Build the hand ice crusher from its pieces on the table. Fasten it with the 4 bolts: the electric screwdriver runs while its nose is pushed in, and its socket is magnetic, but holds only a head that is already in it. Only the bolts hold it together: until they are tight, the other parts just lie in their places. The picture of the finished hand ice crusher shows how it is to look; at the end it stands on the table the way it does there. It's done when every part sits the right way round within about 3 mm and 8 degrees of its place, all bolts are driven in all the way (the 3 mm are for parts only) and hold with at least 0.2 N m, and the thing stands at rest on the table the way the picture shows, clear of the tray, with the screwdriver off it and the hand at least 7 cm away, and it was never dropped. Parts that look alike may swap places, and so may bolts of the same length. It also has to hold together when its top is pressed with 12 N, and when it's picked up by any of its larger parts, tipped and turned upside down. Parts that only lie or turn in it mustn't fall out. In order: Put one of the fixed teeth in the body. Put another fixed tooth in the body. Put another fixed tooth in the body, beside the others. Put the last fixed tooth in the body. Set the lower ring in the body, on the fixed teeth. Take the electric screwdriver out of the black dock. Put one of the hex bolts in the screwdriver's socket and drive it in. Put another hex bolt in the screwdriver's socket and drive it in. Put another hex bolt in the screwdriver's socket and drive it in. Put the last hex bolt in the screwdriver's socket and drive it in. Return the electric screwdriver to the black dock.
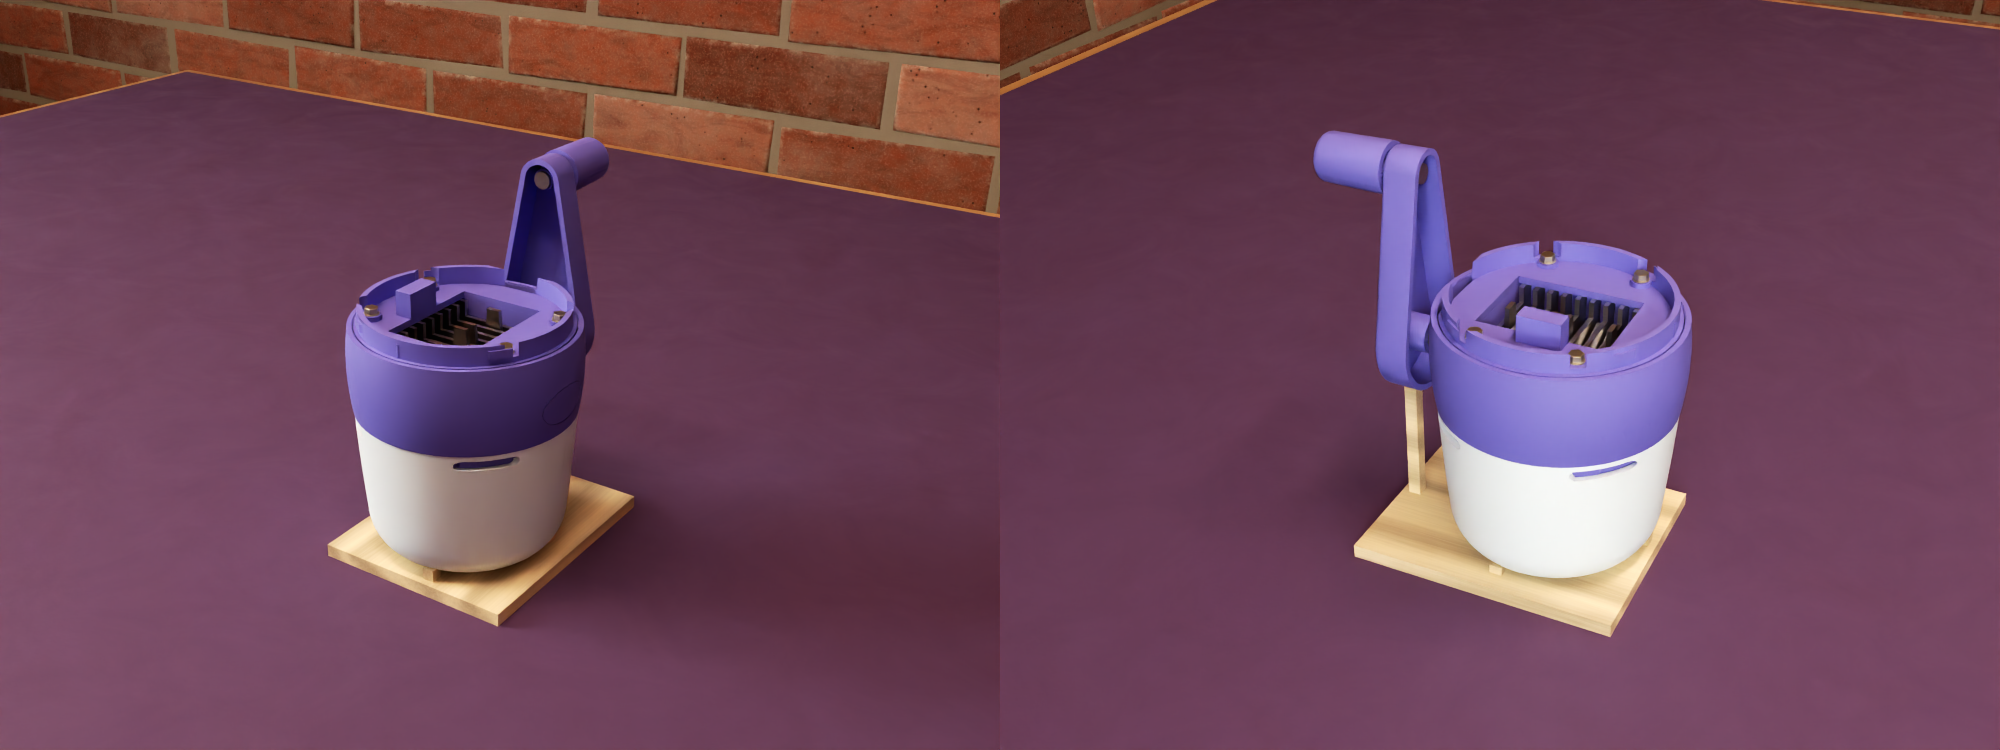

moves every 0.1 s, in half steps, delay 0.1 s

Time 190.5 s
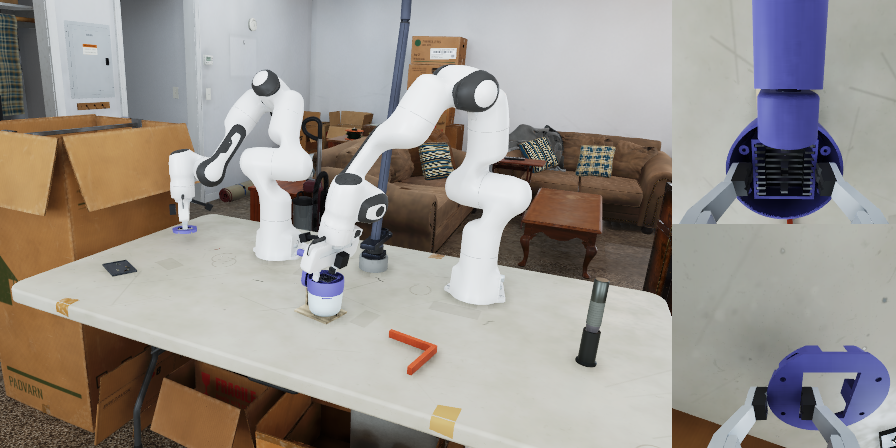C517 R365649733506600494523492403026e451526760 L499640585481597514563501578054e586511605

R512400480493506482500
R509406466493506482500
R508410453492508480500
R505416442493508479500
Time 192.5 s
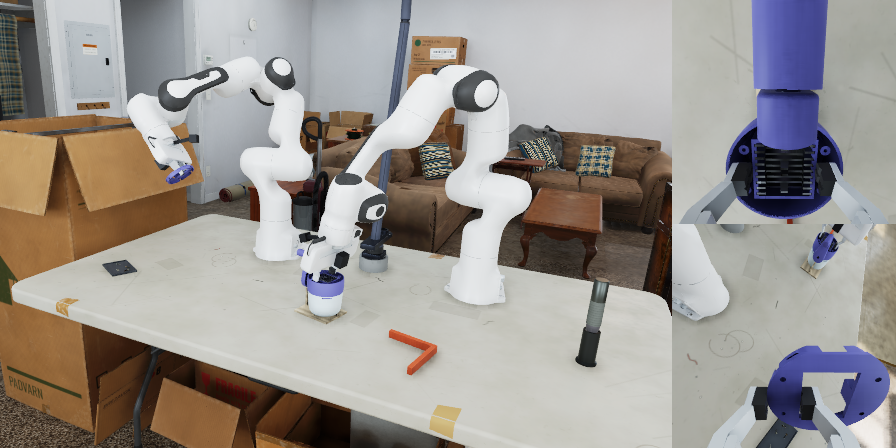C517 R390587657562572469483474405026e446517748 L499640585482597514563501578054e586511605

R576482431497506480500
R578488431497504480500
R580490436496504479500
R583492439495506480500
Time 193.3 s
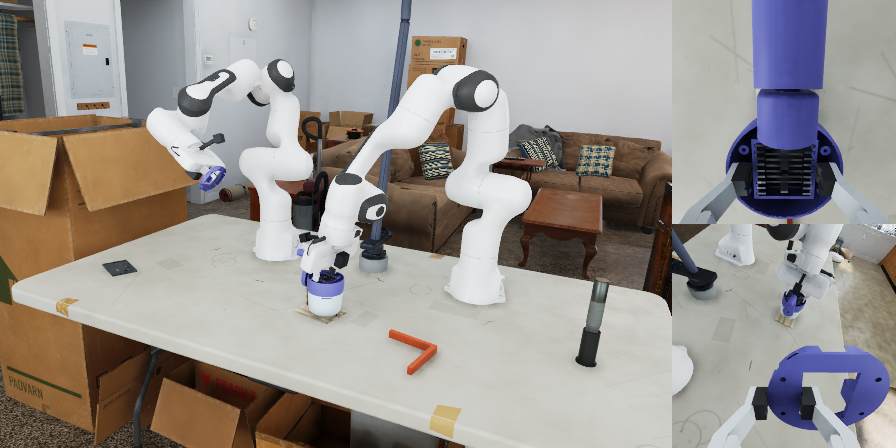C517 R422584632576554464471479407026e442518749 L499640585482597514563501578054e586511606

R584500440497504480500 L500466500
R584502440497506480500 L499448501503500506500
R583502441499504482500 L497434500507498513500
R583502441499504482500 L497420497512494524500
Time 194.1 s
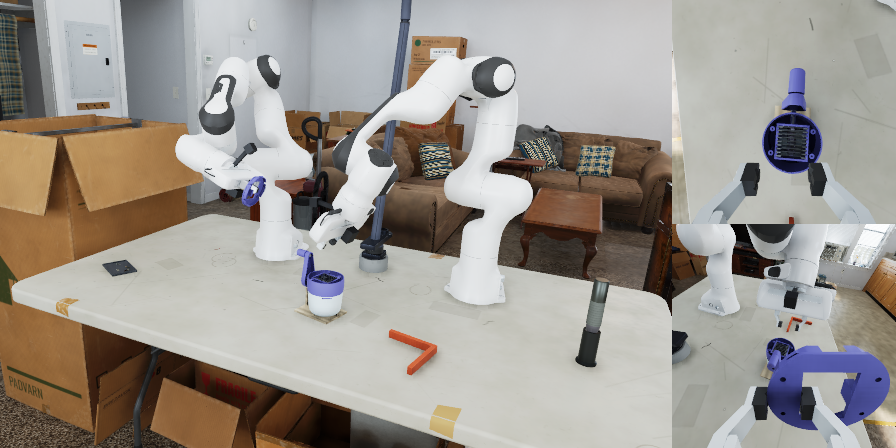C517 R456587607586531460462487408026e427512731 L501613580449582527556507583035e602504622

R580508433499504482500 L523452421525492543500
R578510434499502482500 L528460417526492541500
R578512434499502479500 L528462417526494541500
R574514433499502479500 L528464414528494543500
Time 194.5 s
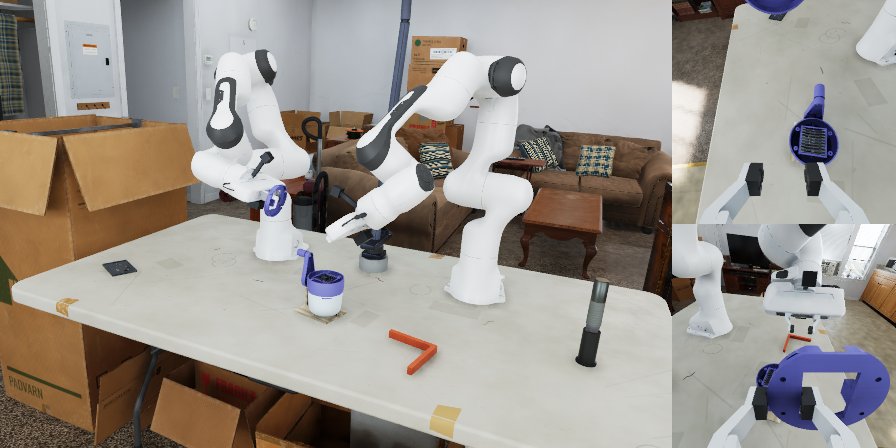C517 R472589593589520459459492409026e428507709 L505604563426557536549508587035e604504617

R574516433499502482500 L519464420529494544500
R573516431499502482500 L502468436531494546500
R570516434499502482500 L479474462531496546500
R560514441499502482500 L462484487526498541500
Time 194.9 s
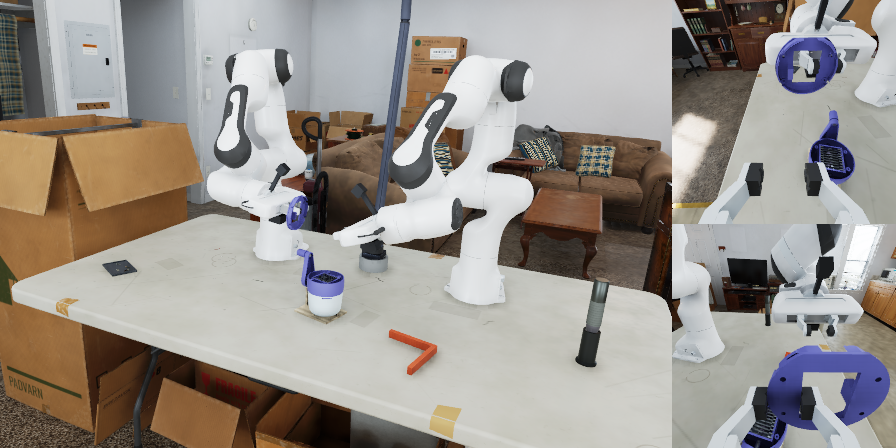C517 R489594578590508458458498409026e447504686 L504596550411518542543504590035e602506604

R550512451499502484500 L455492505522498534500
R537508464497502489500 L462496512515498524500
R524504476497500491500 L474500511511500514500
R511500489
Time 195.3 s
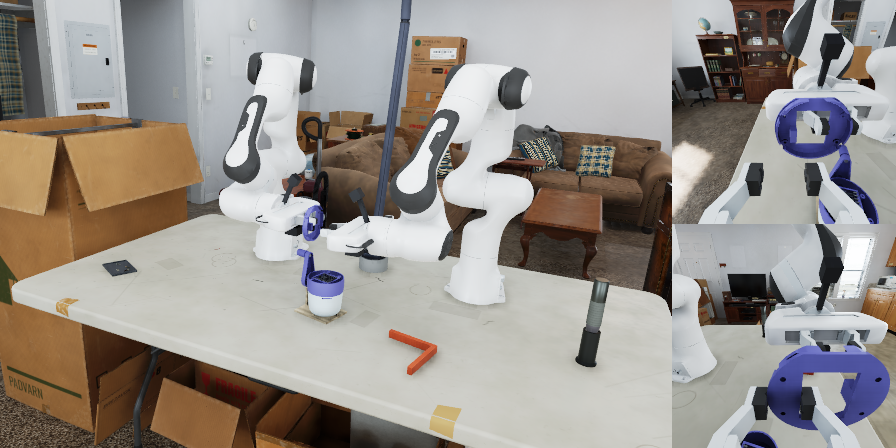C517 R496595571591501458458500409026e462507675 L498595552409501542542502591035e599510596

L497502503
hold
hold
hold
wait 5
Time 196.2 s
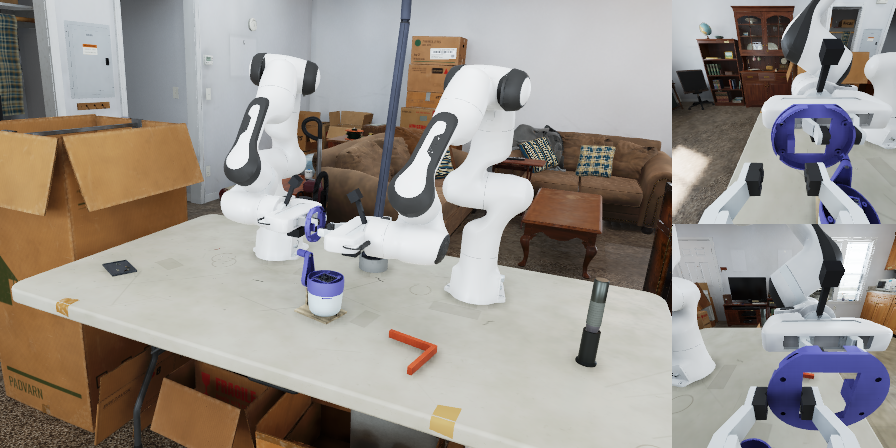C517 R496595571591500458458500409026e463508674 L497595552409500542542501591035e598510596

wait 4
L494502503
L486502506
L479504510
L476502510
L476502510503500500500
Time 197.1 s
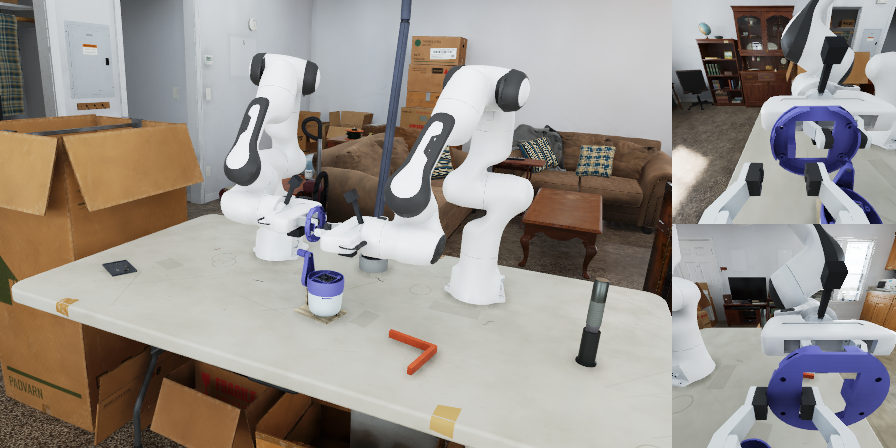C517 R496595571591500458458500409026e463508674 L494596554409500542542501591035e597510595

L477500511
L482502510
L483500508
L487500504499500499479
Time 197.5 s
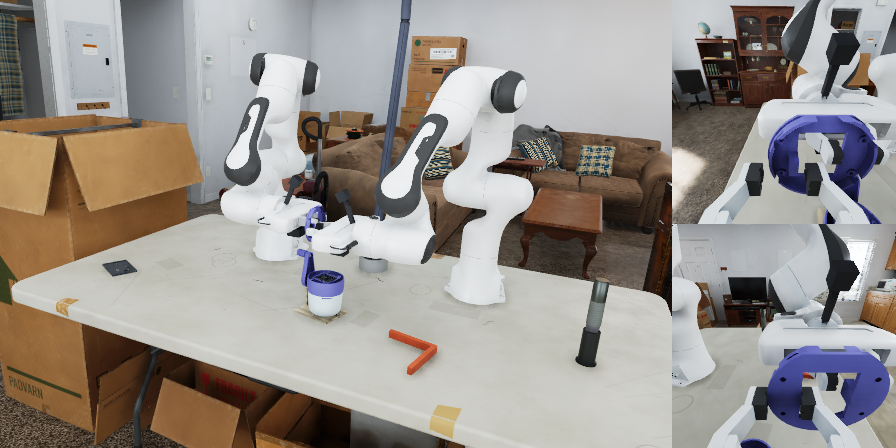C517 R496595571591500458458500409026e463508674 L490596556410500543543500590035e595511595

hold
hold
hold
hold
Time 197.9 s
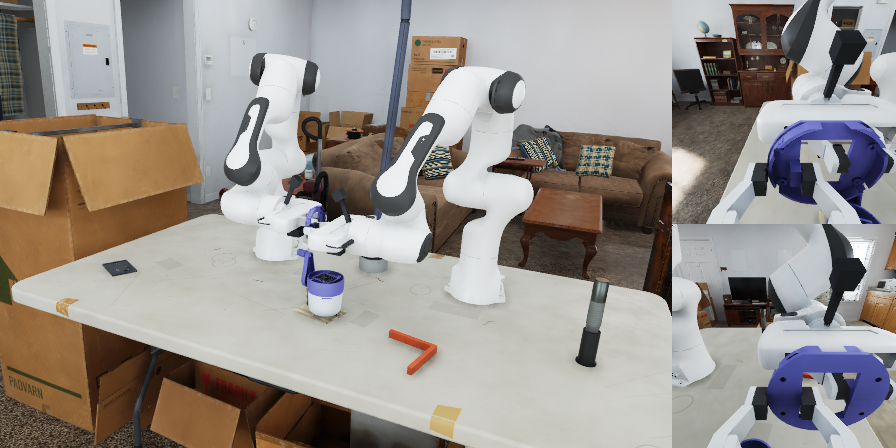C517 R496595571591500458458500409026e463508674 L489596556410501543543500590024e595511595

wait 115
R500500500500500500515
R500500500500500500512
hold
hold
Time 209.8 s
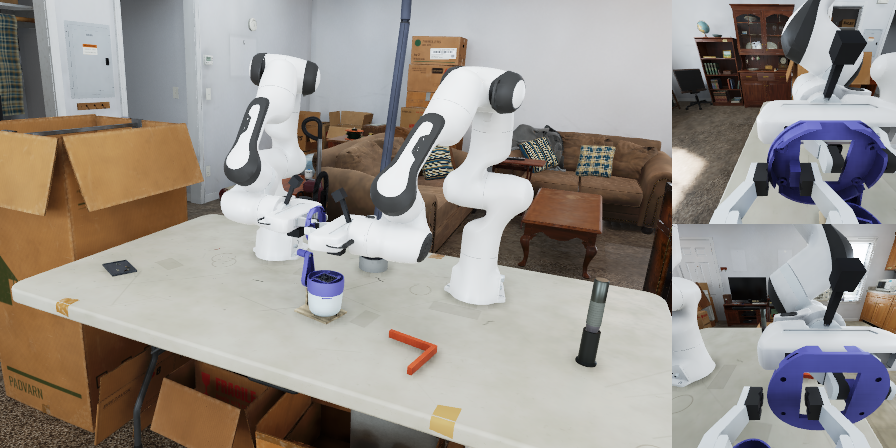C517 R496595571591500458458500409038e463508674 L489596556410501543543500590024e595511595

R491500503 L509500497
R477500508 L523500492
R456502518501502501500 L528506495492500489500
R437506531503500503500 L520516512480500472500
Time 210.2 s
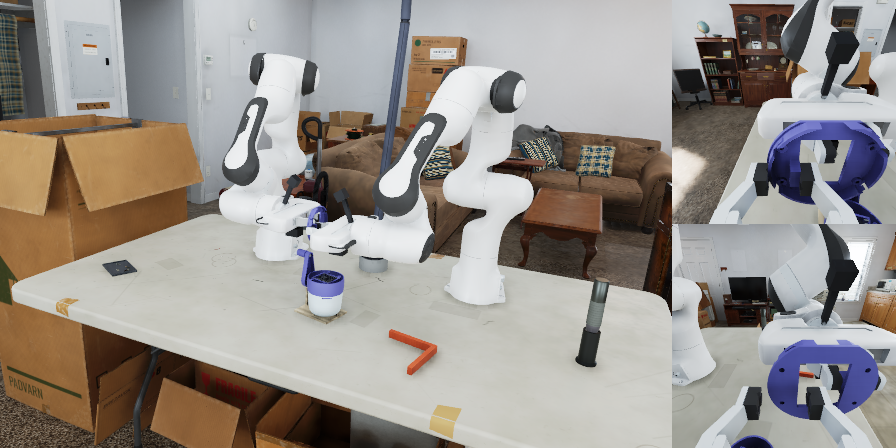C517 R493595572590500457457500410038e460507675 L492596555409502542542500591024e597510596

R423512539507500507500 L507524530471502456500
R415520542513500513500 L502530537465504447500
R415520547514500517476 L500530540464504443500
R416518554515500519500e416492566 L500530540462506442500
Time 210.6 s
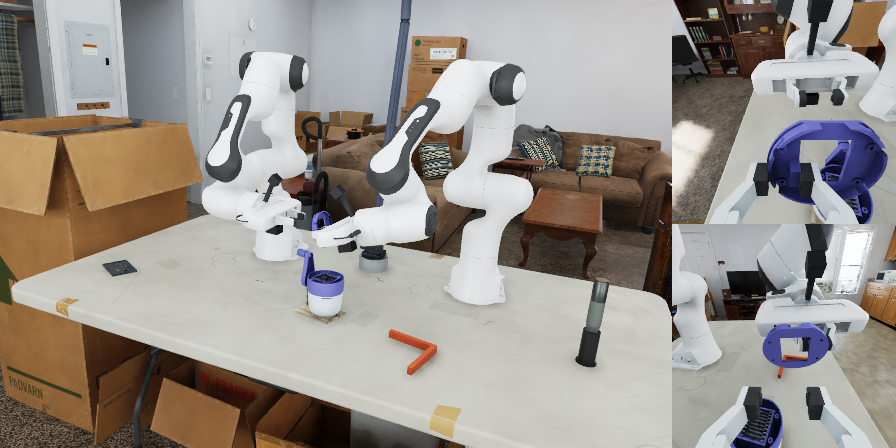C517 R477599580590509457457503410038e449505683 L494602560416537540545505589024e599506608

R420512561517500520500 L498528538462506442500
R423508567517500520500 L500528537464508443500
R424504569517500520500 L501526538465508445500
R426502570517500520500 L501526538465508445500
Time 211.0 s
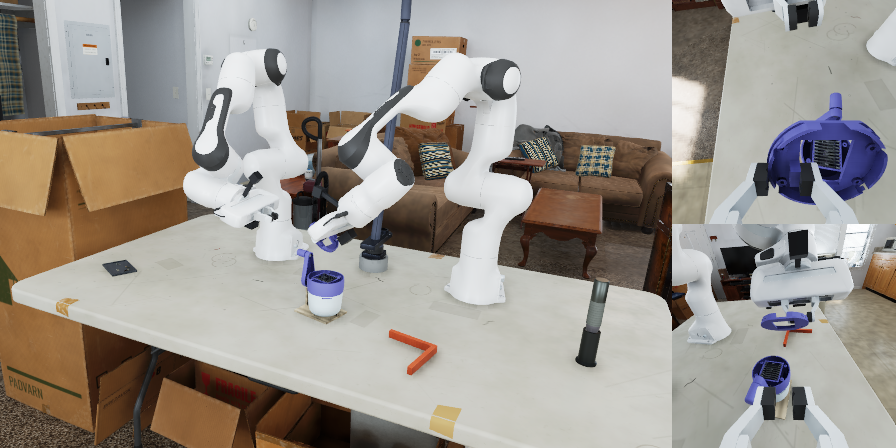C517 R460601594588524458455508411014e430506703 L495608568442576530553507585024e599505615

R429502570515500521500 L501526538467510446500
R424502569515502521500 L501530538469512446500
R422506566517502520500 L501538533474510453500
R419510563517502520500 L503550525479508462500
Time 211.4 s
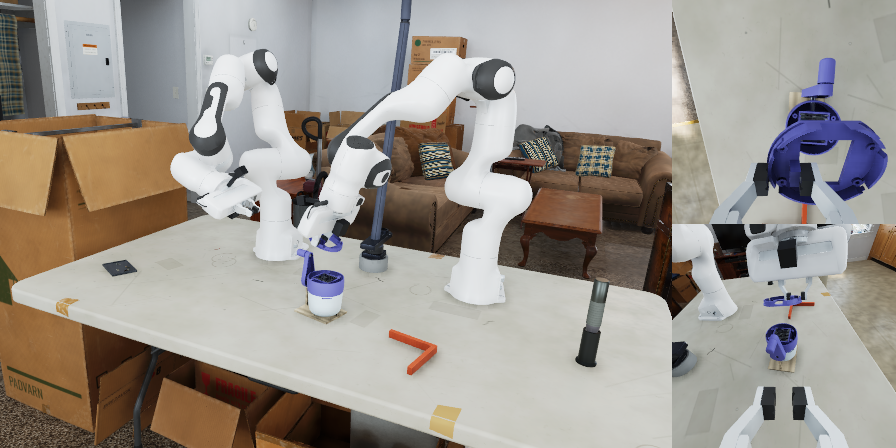C517 R445601608582541461453511413014e429509723 L495614575478597513561503579024e596506615

R419516560517502520500 L501558516486506474500
R416518557517502520500 L501560507492504486500
R413520554517502520500 L501554504497502494500
R410522551515502521500 L501542501
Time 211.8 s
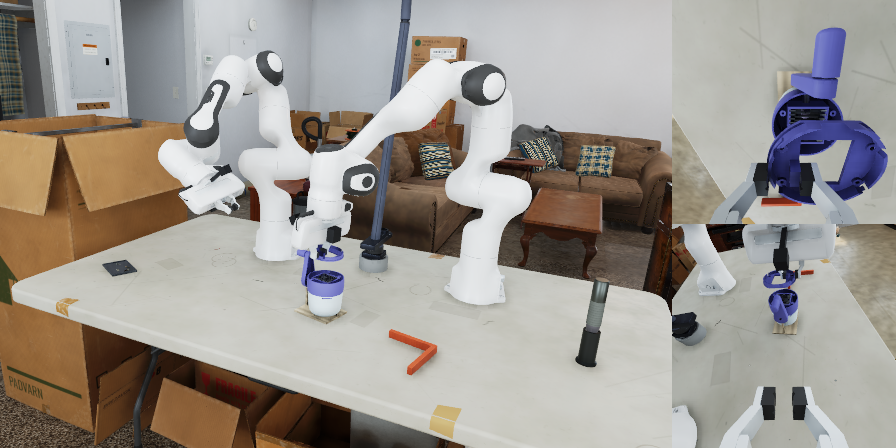C517 R427605621575556464449515415014e435509729 L496625578495600504564500577024e589509608

R412526547515502521500 L500526500500500500500
R412530544517504520500 L499512499
R409532542515504519500
R408534537514504520500
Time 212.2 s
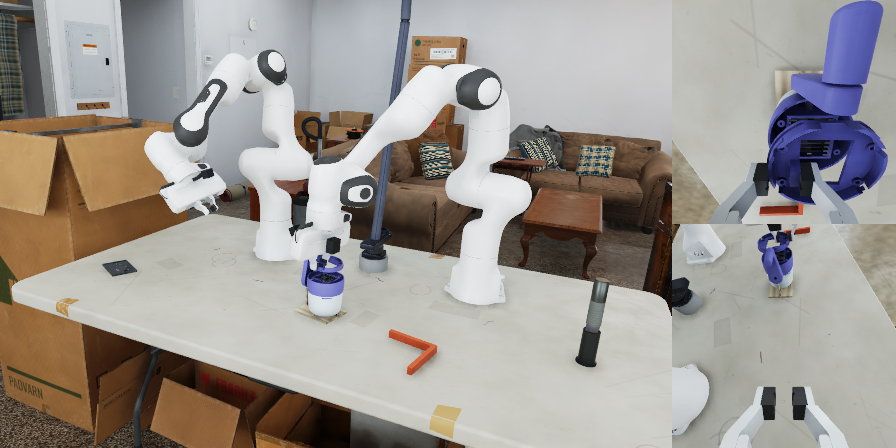C517 R409610631566569469445516418014e438507724 L496630578495600504564500577024e587510606

R408536534515504521500
R406536533517504520500
R404536530515506521500
R404538525515506521500
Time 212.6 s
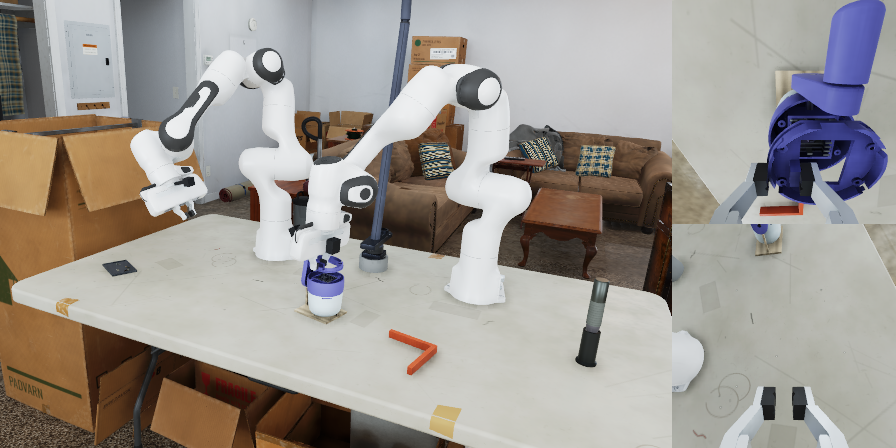C517 R387618639553581475439516422014e437505711 L496630578495600504564500577024e587510606

R405540523515506521500
R405540520515506521500
R402540520513506521500
R402540517513506521500
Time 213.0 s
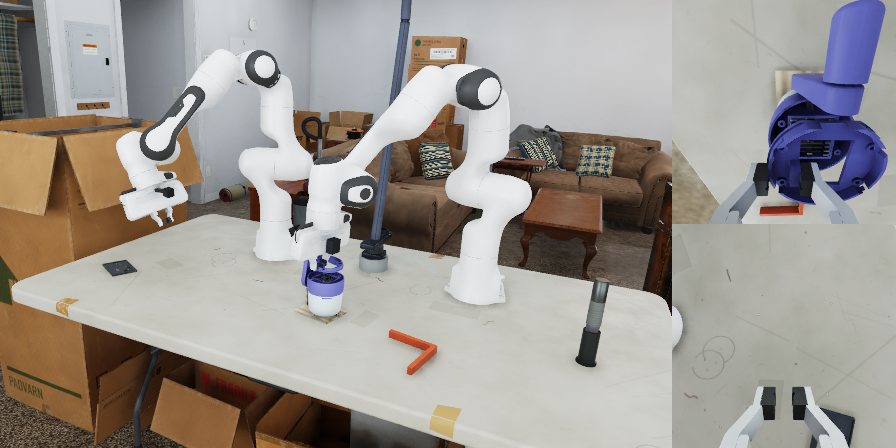C517 R367626644540590482434514427014e435506687 L496630578495600504564500577024e587510606

R402542515513506521500
R405544515513506521500e477548391
R407546516513506521500
R405548515513508521500
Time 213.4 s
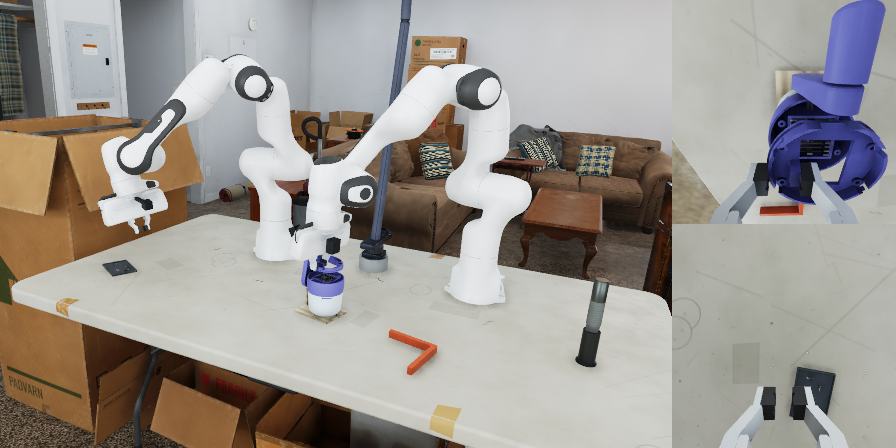C517 R347635648526596489429511431014e431515665 L496630578495600504564500577024e587510607

R412556513512508524500
R426568511512508524500e467562435
R446574508511506523500
R467576504510506521500
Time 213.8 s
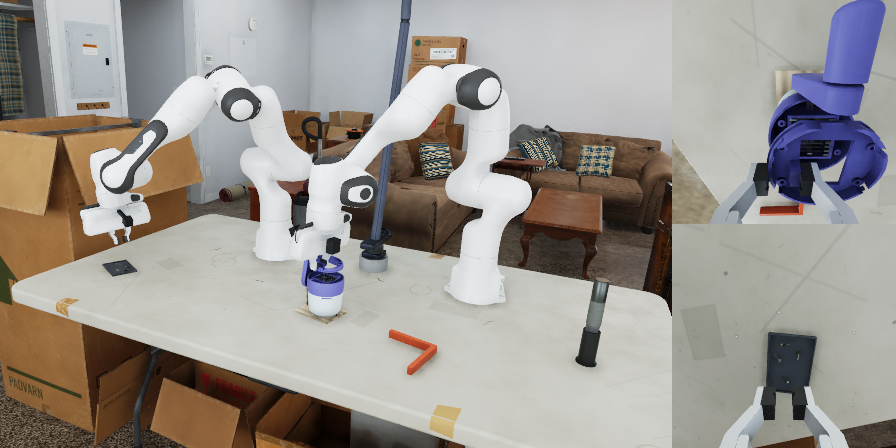C517 R333646650512599496425506435014e423528652 L496630578495600504564500577024e587510607

R483564503507506518500
R494548500504504513500
R497530500503502509500
hold
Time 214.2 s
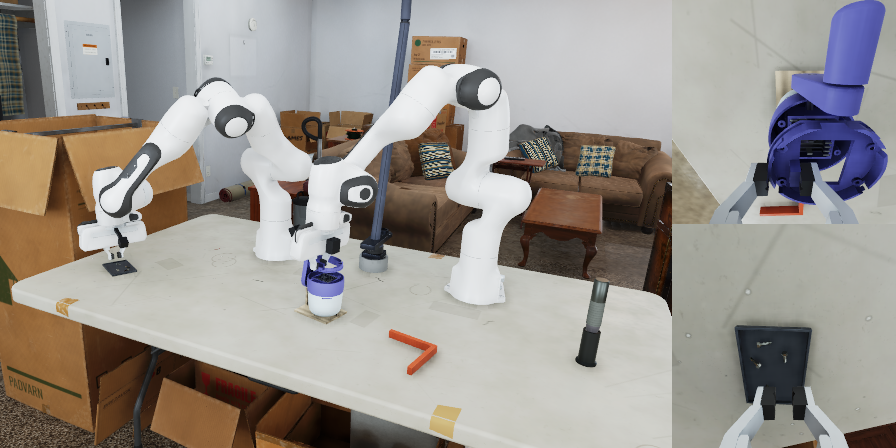C517 R330659651501600500422501437014e420534647 L496630578495600504564500577024e587510606

hold
R500500500
hold
hold
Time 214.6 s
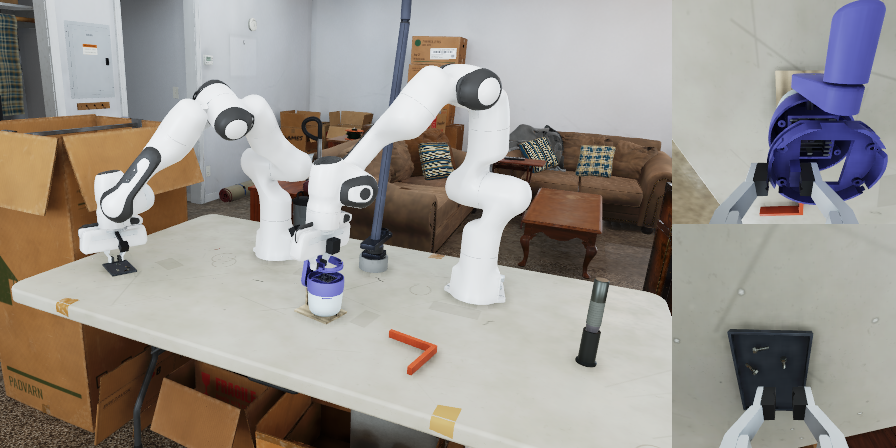C517 R330659651500600501422501437014e420535647 L496630578495600504564500577024e587510606

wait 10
L500504500
L500514500
L500524500
L499526501
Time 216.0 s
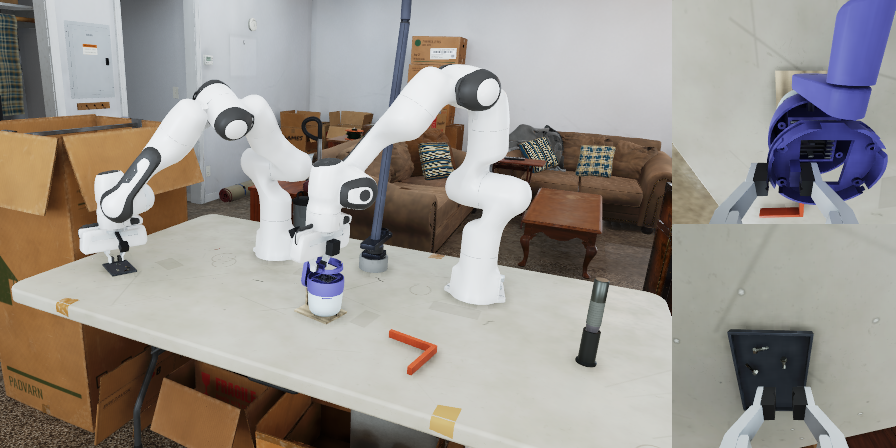C517 R330659651500600501422501438014e420535647 L495633578495600504564500577024e586511605

L499524501499498501500
L500518500
L501516499500500500500
L500510500
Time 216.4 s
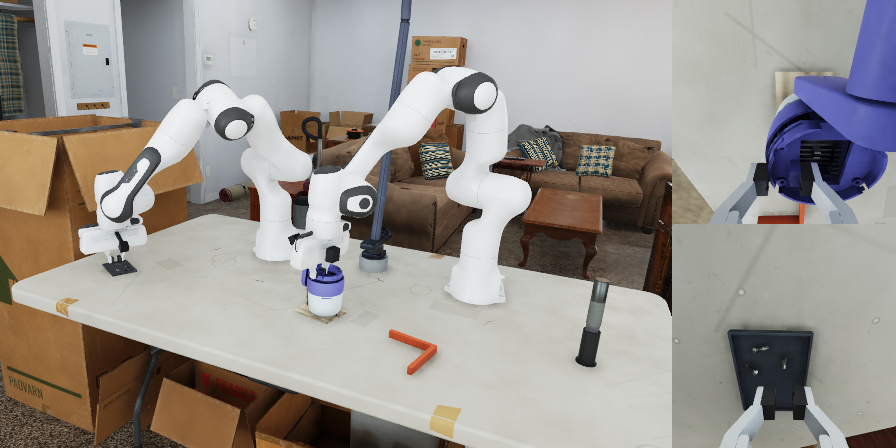C517 R330659651500600501422501438014e420535647 L495637578495600503563501577024e584512603

L500508500
hold
L503502497
L503500497499500499500
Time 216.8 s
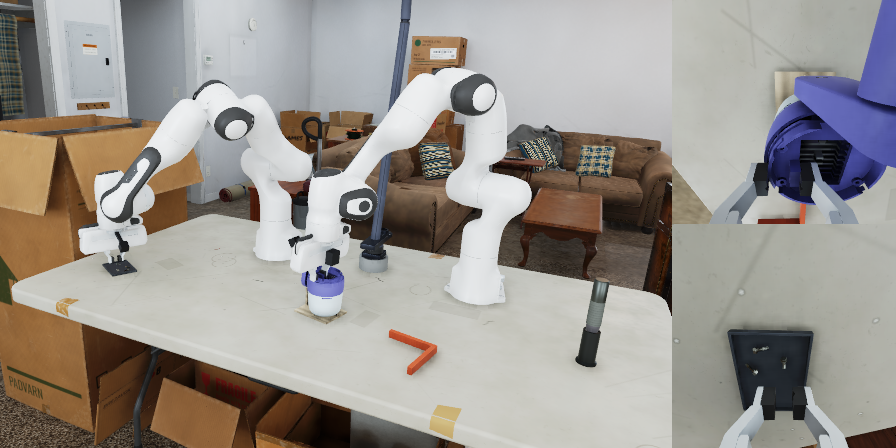C517 R330659651500600501422501437014e420535647 L495638578495600503563501577024e583513603

L503502497
L500502500497500497500
L500502500497500494500
L500502500497500494500
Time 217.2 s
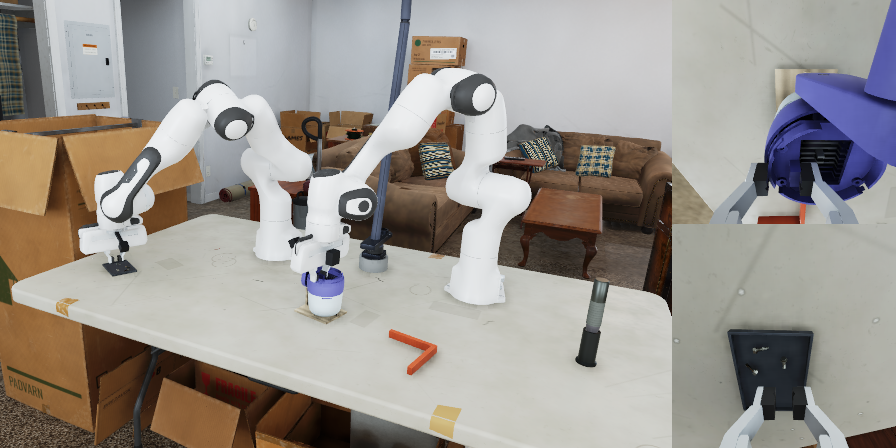C517 R330659651500600501422501438014e420535647 L496639578497600502563501577024e583513603

L500502500497500497500
L500504500497500497500
L500504500497500497500
hold
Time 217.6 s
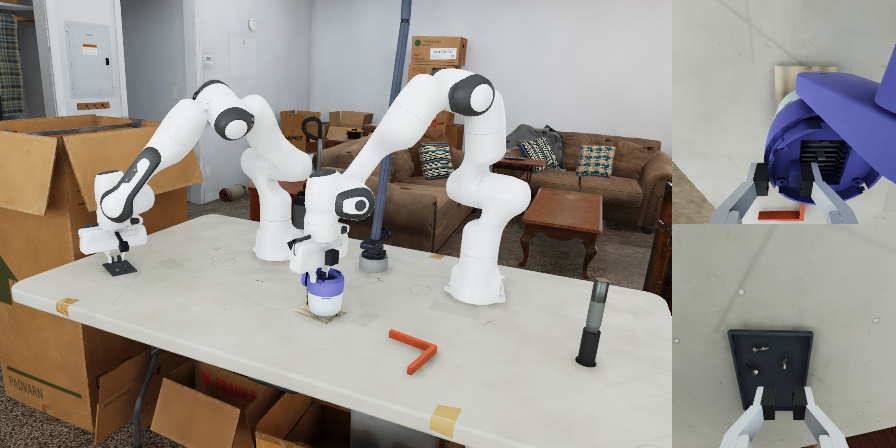C517 R330659651500600501422501437014e420535647 L496639578500600500563500577024e582513603

hold
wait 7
L499500501499500499515
L499500501499500499510
hold
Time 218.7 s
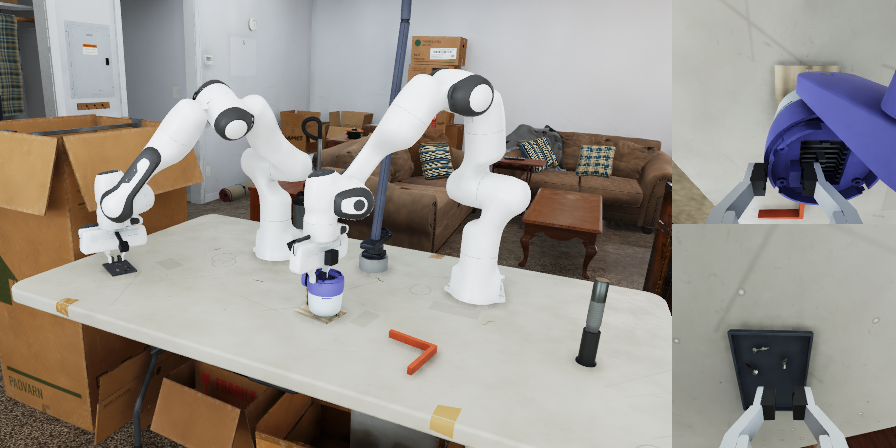C517 R330659651500600501422501437014e420535647 L496639578500600499563501577035e582513603

L501500499
hold
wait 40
L500496500
L501482501
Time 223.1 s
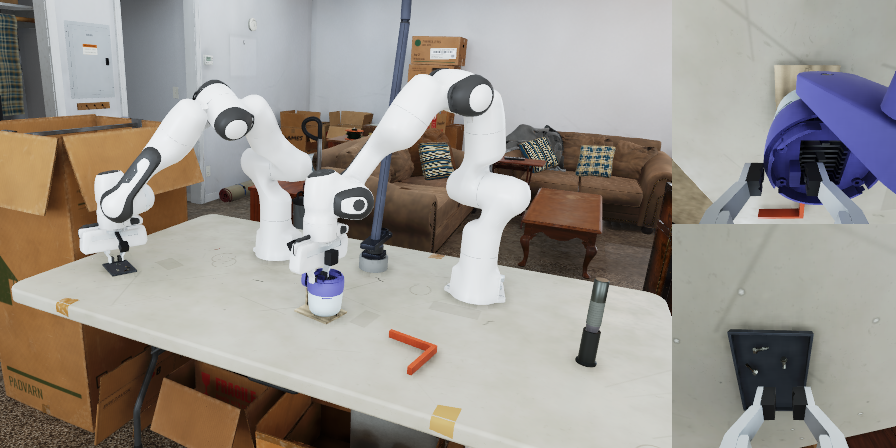C517 R330659651500600501422501437014e420535647 L496639578500600499563501578034e582513603

L501462501
L500440500500496500500
L504426499500490500500
L513416496500482500500
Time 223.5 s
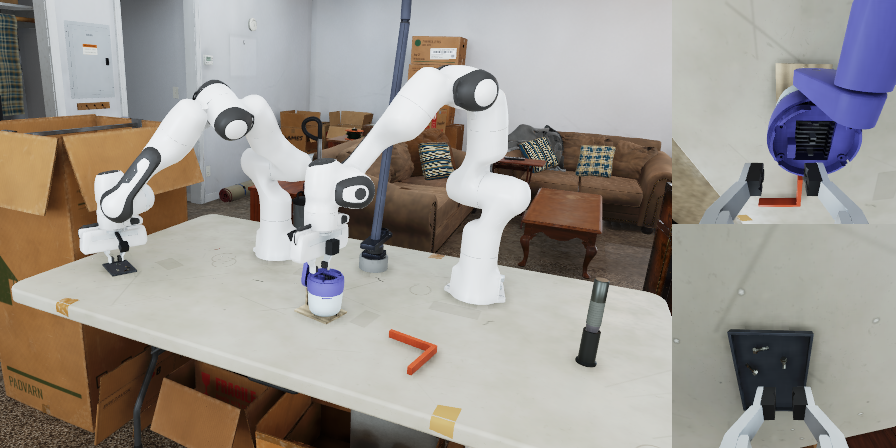C517 R330659651500600501422501438014e420535647 L496628578500600499561501580034e588509608

L528422489500476500526
L555448476500472500500
L581480468501472499500
L594502461501472499500
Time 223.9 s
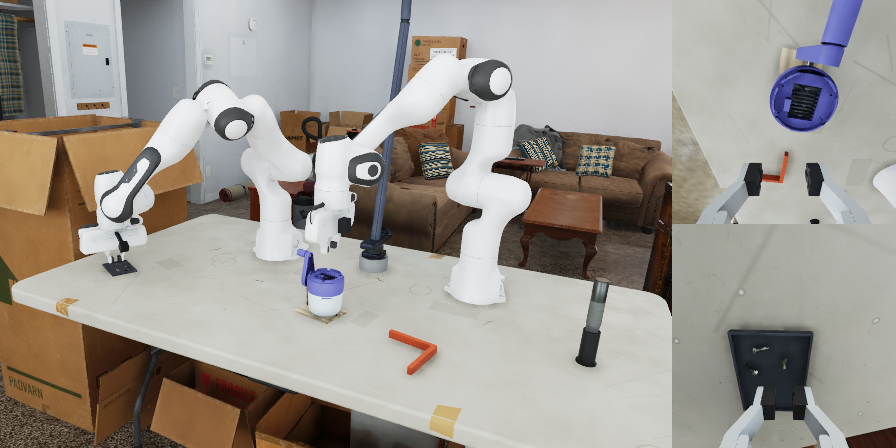C517 R330659651500600501422501438014e420535647 L507617574500600499544501590051e599505618

L594510461500474500500
L595514460500476500500
L594512461501476499500
L592508460501476499500
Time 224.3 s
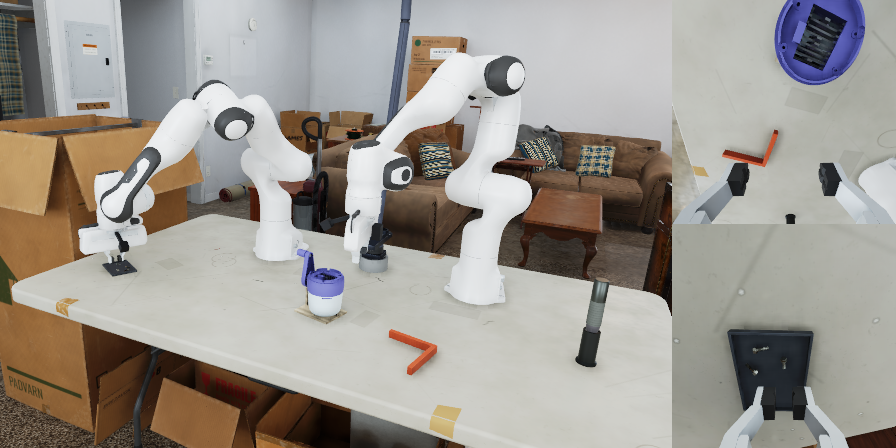C517 R330659651500600501422501437014e420535647 L527619566500600499527501596060e607503623

L591504458500476500500
L591502458499478499500
L592502457499476499500e521500527
L592500457500476497500
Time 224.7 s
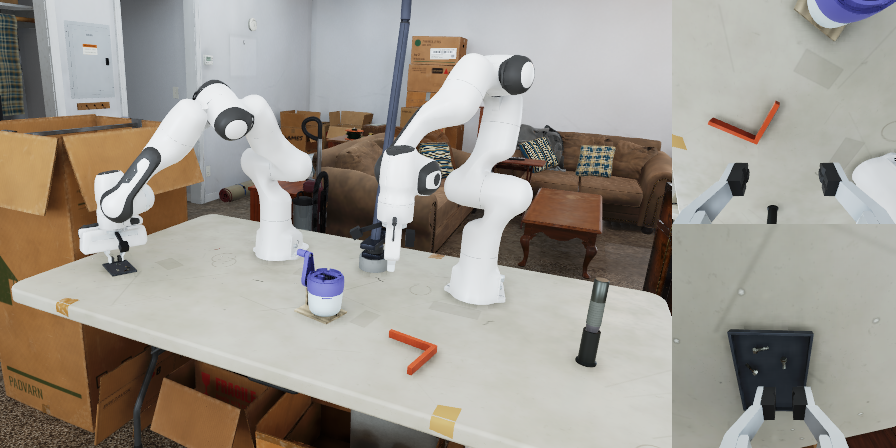C517 R330659651500600501422501437014e420535647 L546620557500600499510501599060e613502628

L592498457501476499500
L591496458500476500500
L591494456499476499500
L591492456500476497500
